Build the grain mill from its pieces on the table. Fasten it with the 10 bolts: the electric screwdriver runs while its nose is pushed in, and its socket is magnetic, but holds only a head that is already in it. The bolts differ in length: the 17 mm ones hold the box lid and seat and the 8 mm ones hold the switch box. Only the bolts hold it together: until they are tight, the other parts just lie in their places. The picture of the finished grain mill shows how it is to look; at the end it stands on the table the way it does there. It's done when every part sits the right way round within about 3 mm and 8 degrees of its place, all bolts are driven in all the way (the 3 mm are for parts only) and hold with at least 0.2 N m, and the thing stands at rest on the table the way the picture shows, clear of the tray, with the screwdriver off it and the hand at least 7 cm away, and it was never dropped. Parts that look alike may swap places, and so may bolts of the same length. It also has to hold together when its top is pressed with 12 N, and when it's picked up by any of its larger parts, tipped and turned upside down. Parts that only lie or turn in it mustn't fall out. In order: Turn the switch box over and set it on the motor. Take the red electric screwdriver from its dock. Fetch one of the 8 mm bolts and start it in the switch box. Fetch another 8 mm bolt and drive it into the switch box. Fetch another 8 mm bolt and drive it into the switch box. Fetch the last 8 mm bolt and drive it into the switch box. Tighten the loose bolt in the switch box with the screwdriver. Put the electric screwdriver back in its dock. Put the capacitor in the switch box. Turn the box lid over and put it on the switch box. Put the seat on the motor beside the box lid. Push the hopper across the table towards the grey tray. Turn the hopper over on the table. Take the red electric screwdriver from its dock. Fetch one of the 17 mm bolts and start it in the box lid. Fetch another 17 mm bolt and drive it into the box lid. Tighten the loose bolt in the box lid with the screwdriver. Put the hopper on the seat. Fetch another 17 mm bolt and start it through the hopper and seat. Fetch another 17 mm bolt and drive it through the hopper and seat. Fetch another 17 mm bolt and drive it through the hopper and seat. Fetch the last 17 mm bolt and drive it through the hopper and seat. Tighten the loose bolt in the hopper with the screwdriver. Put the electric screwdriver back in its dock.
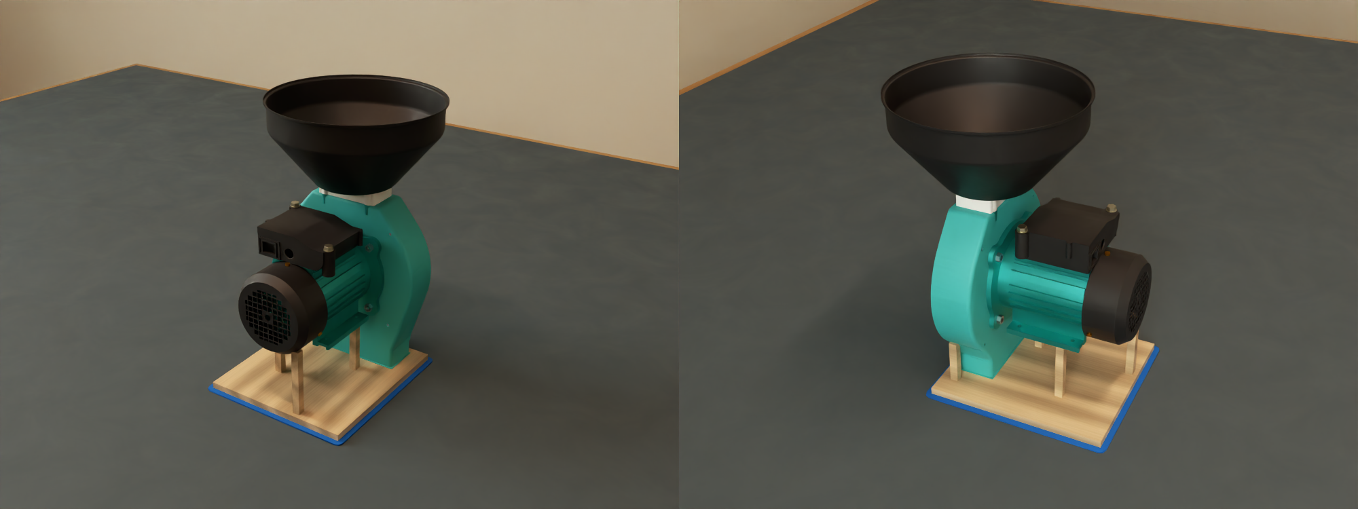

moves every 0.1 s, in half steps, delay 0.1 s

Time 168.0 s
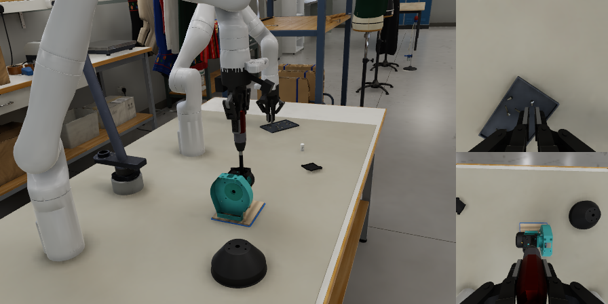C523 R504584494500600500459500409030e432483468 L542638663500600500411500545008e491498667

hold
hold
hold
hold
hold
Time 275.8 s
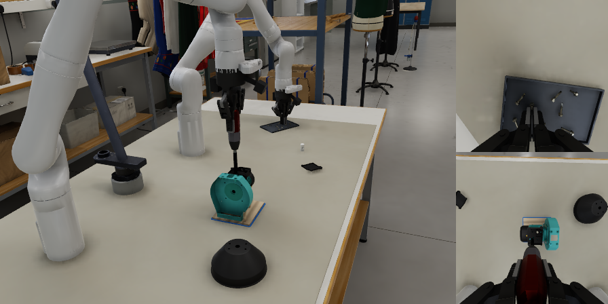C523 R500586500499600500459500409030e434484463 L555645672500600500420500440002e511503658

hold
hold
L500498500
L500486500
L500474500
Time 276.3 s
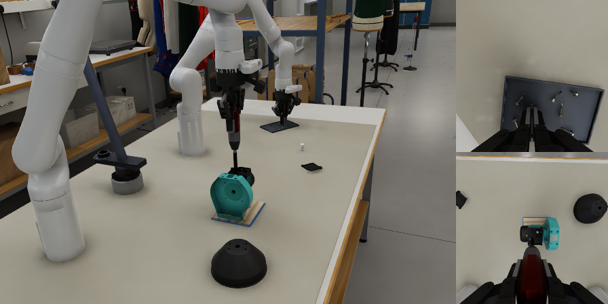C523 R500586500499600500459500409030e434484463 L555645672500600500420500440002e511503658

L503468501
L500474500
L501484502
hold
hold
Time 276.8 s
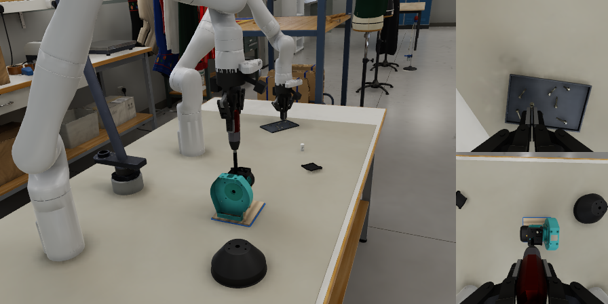C523 R500586500499600500459500409030e434484463 L556639672500600500420500440002e508499656

hold
hold
hold
hold
L501490497
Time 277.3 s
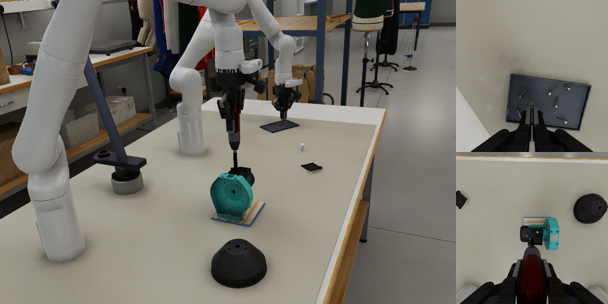C523 R500586500499600500459500409030e434484463 L556639672500600500420500440002e508499656

L499474494
L500464476497506503500
L495466450493514510500
L493472422489522514500
L491478403486526517500
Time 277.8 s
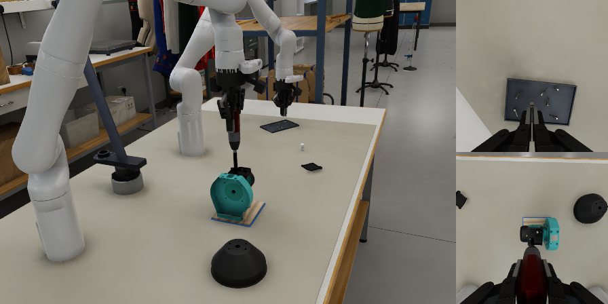C523 R500586500499600500459500409030e434484463 L555633667497600498417496444002e506496653

L491488392482528519500
L494490389482530519500
L491490392481530517500
L490490390479530516500
L487488394479528516500
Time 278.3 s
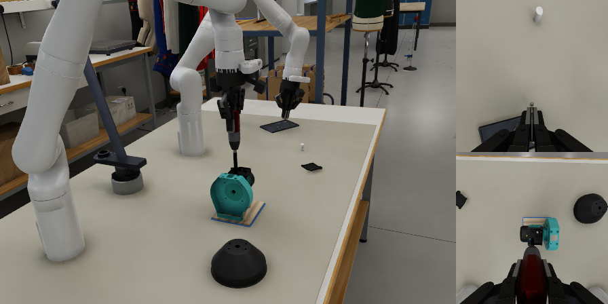C523 R500586500499600500459500409030e434484464 L554628640480597487408477469002e512498648

L489486393476528515500
L490484395475526513500e538530501
L490486395475526513500
L491486392475526513500
L488486396473526512500
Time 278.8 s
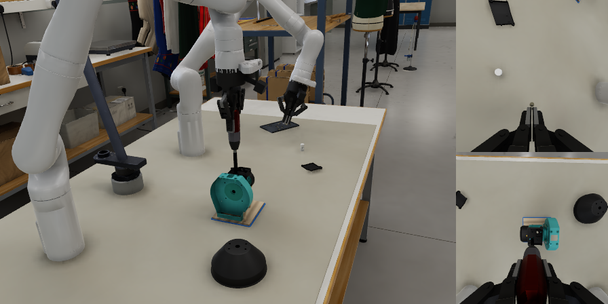C523 R500586500499600500459500409030e434484463 L551624612463590475407462499002e521503646

L486486401473524512500
L483484404472524511500
L477482405471524509500
L471482408469522510500
L464484411469520510500
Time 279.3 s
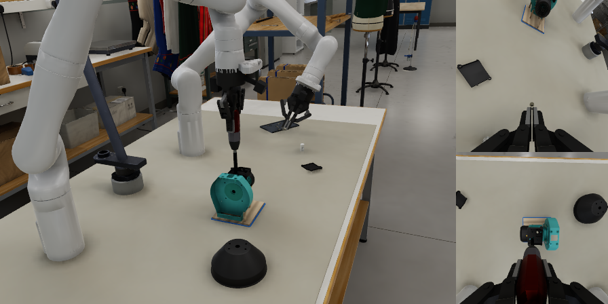C523 R500586500499600500459500409030e434484463 L547621586448578465415457530002e532513644

L455486415469520510500
L446484419468520508500
L440484422466518507500
L434484427466516507500
L429484429466516507500
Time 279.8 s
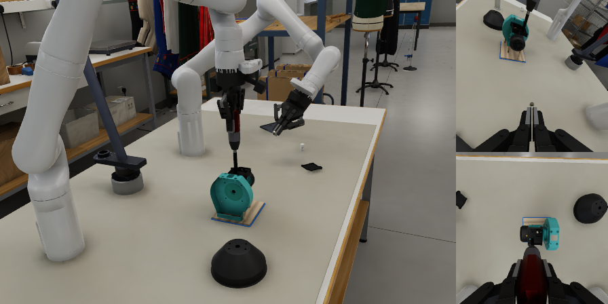C523 R500586500499600500459500409030e434484463 L535617563435562456426464557002e540522643

L424484433465516505500
L419484438465514505500
L416484439465512505500
L413482438465512505500
L414484440465510505500
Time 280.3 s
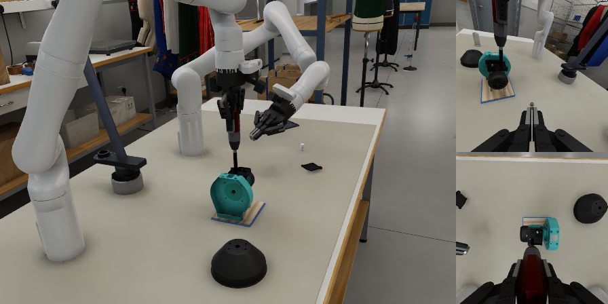C523 R500586500499600500459500409030e434484463 L515613545426544449437481576002e546533644

L415486442467508504500
L424494449473504503500
L433504453483502501500
L452508467491500500500
L467508480
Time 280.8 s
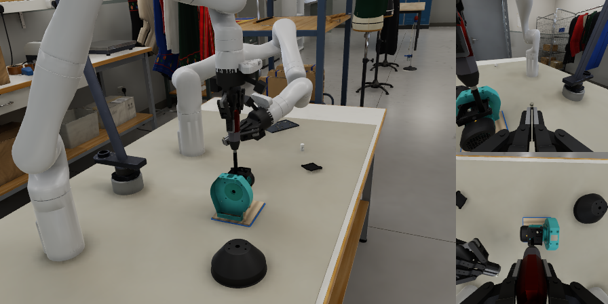C523 R500586500499600500459500409030e434484463 L492611529420527446444500583002e555550640

L482506490
hold
hold
hold
hold
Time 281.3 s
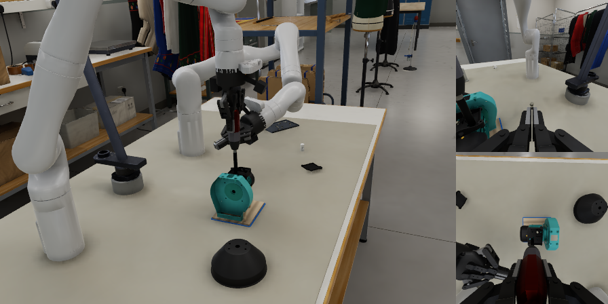C523 R500586500499600500459500409030e434484463 L489612527421527445444501583002e555551639

hold
hold
hold
hold
hold
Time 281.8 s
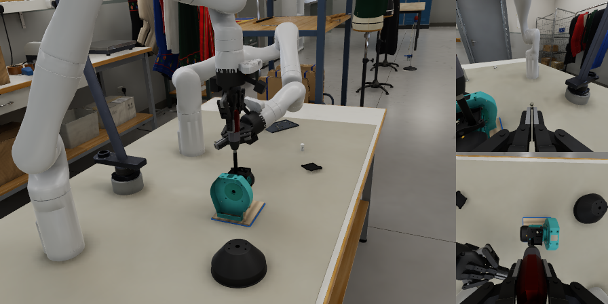C523 R500586500499600500459500409030e434484463 L489612527421527445443501582002e555551639

hold
hold
hold
hold
hold
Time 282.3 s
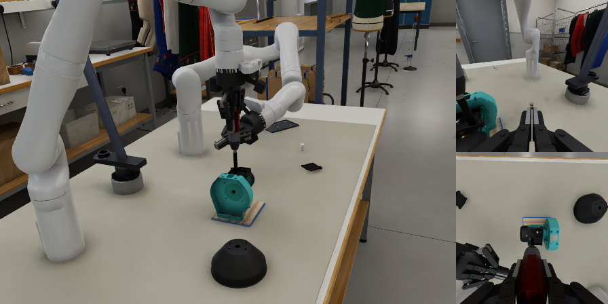C523 R500586500499600500459500409030e434484463 L489612527421527445443501582002e555551639

hold
hold
hold
hold
hold
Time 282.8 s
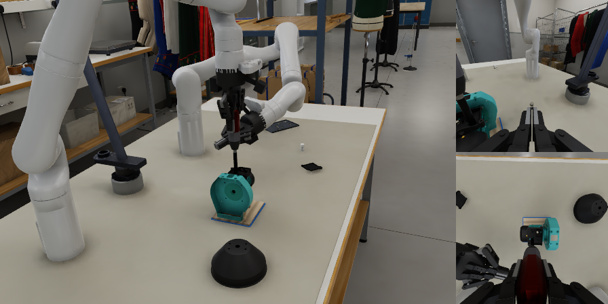C523 R500586500499600500459500409030e434484463 L489612527421527445443501582002e555551639

hold
hold
hold
hold
hold
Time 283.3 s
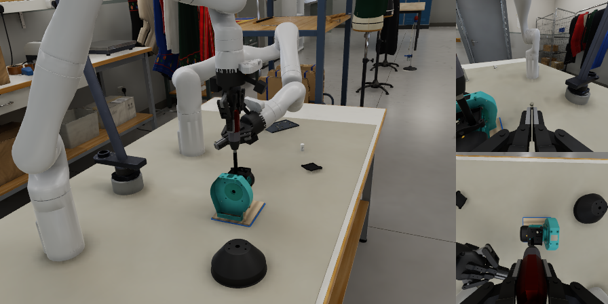C523 R500586500499600500459500409030e434484463 L489612527421527445443501582002e555551639

hold
hold
hold
hold
hold
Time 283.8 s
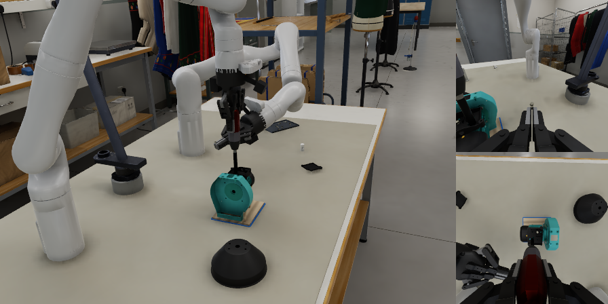C523 R500586500499600500459500409030e434484463 L489612527421527445443501582002e555551639

hold
hold
hold
hold
hold
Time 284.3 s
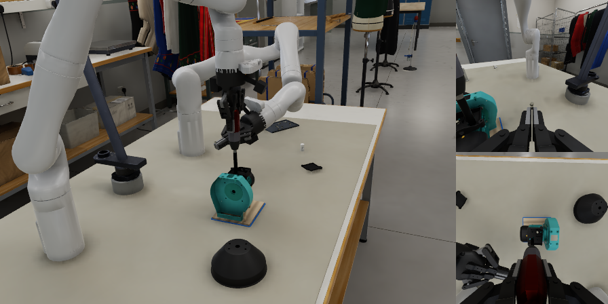C523 R500586500499600500459500409030e434484463 L489612527421527445443501582002e555551639

hold
hold
hold
R500508500
R500498500
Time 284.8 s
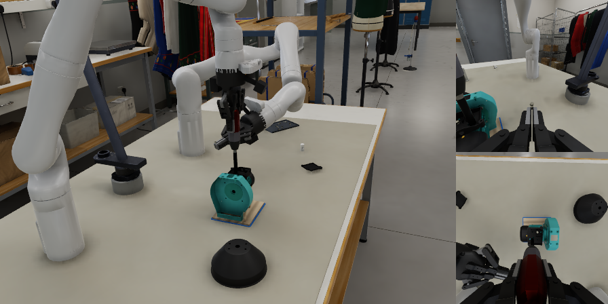C523 R500586500499600500459500409030e434484463 L489612527421527445443501582002e555551639

R500486500
R500470500
R497448503501502497500
R491440515501510497500
R481446531500522500500
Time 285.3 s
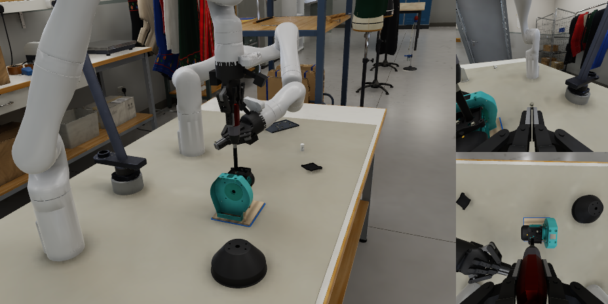C523 R500580500500600500458500409030e432483463 L489612527421527445443501582002e555551639

R473456547498536501500e478494534
R465464558498544501500e471492548
R461468564500548500500e466494555
R462466566500548500500e464496556
R464474562500544500500
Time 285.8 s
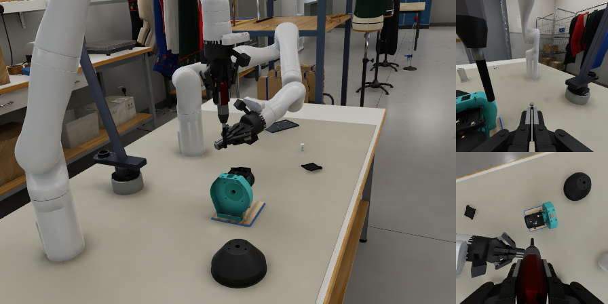C523 R492569512500600500431500428030e425481472 L489612527421527445443501582002e555551639

R468486552500536500500
R481498535500526500500
R490510518501514502500
R498514505
R500508500
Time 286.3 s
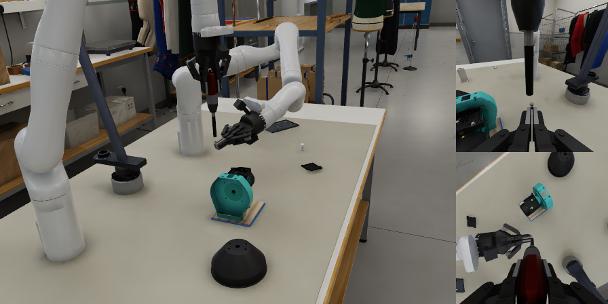C523 R485566524500600500413500451030e421481479 L489612527421527445443501582002e555551639

hold
hold
R500498500
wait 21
R500502500
R501506502
R502508504
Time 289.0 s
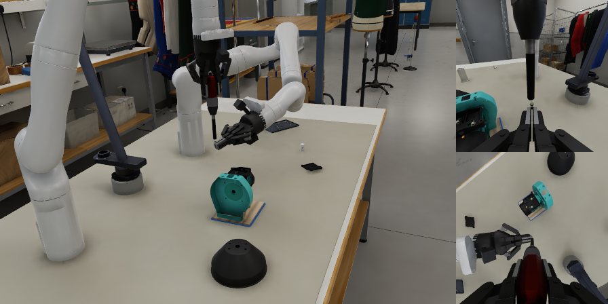C523 R485568524500600500413500451030e421481479 L489612527421527445443501582002e555551639

R499508503
R499506503
R501504502
R501502502
R500502500
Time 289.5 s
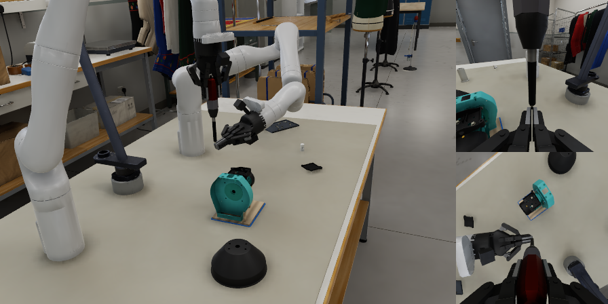C523 R486570525500600500413500451030e422481480 L489612527421527445443501582002e555551639

R499502498500486500500
R499502498500460500500e511500482
R499502498500438500500e526502466
R500500500500430500500e533504457 L500498500
R500500500500426500500e537508455
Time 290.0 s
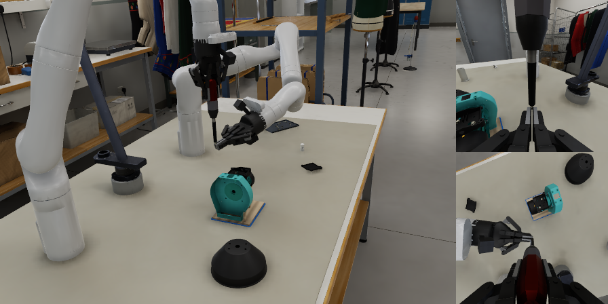C523 R485570525500600500434500425030e424481476 L489612527421527445443501582002e555551639

R499500498501428502500e541510455
R500502500501430502500e546514455
R500502500501430502500e549520454
R500502500500428500500e552524455
R501502497503434501500e552526455
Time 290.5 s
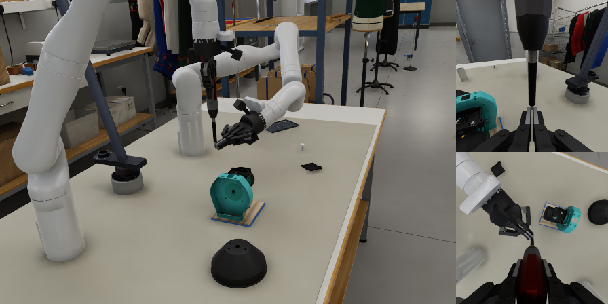C523 R485570525500600499494499400030e435484465 L489612527421528445444501583001e555551639

R502502499501470502500
R502502499500510500500
R500500500500520500500
hold
R501500502499502498500
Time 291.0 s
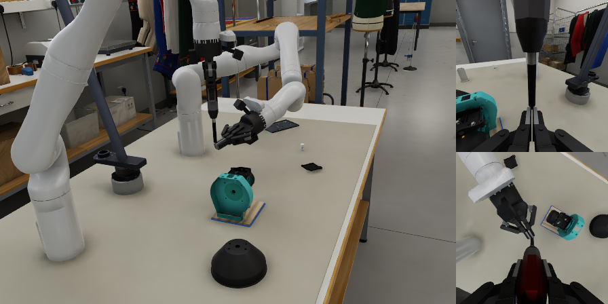C523 R485570524499600500507500400030e441487459 L489612527421527445443501582002e555551639

hold
R500500500
hold
hold
hold
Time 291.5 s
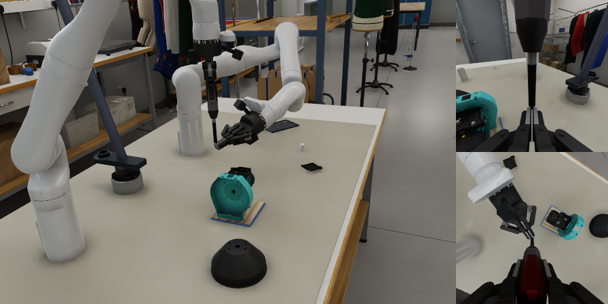C523 R485571525500600500507500400030e441487460 L489612527421527445443501582002e555551639

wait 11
L500500500500500500508
hold
hold
hold
hold
hold
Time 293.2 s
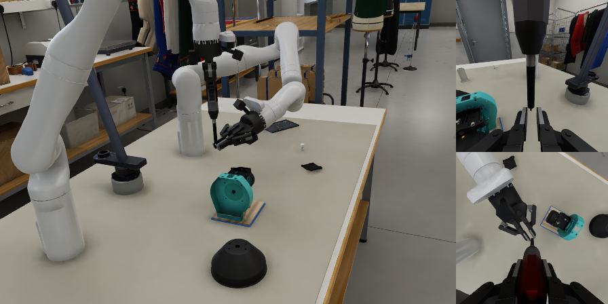C523 R485571525500600500507500400030e441487460 L489612527421527445443501582014e555551639

hold
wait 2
R500488500 L509498505
R500474500 L521494512
R504470489500506500500 L538492525505500502500
R512480473500516500500 L550492532512498503500
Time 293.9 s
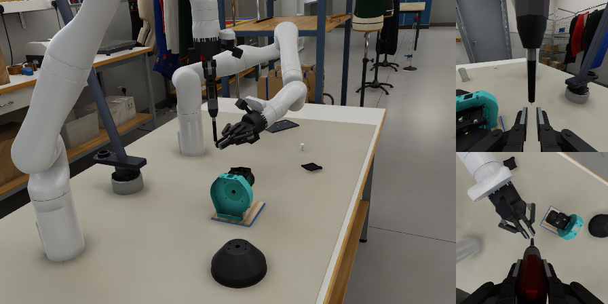C523 R485569524500600500507500400030e440487460 L491611528421527445443501582014e555550640

R524496445500528500500 L559496539524492509500
R532508426500536500500 L563502542539488513500
R537514413501542502500 L563510542549486515500
R536516409500544500500 L560512541554482517500
R533522422500540500500 L561514543554480517500
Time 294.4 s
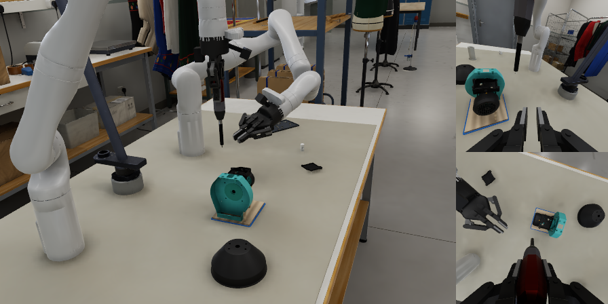C523 R492568510500600500481500402030e436485454 L506611538423535447438475574014e549538642

R524532441500528500500 L562516545554478517500
R515540465498516501500 L561516547556478517500
R507546486 L561516547555476515500
R502540499499502498500 L559514548552474514500
R501528502 L557516549552472514500
